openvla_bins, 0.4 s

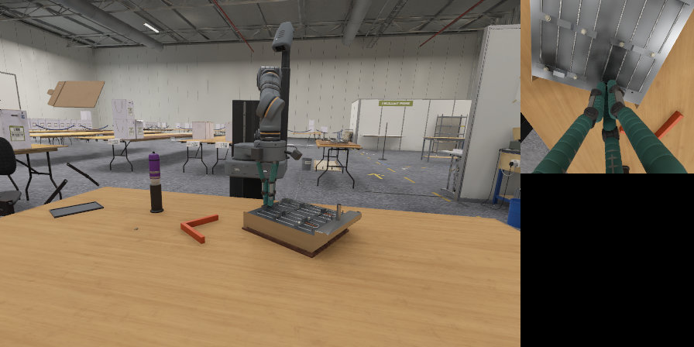R 29 92 812, -1 98 20, 31 19 -93, 6. Base. Camera 1086, 2 -98 -19

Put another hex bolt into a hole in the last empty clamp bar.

128 131 129 128 128 128 0 128 128 128
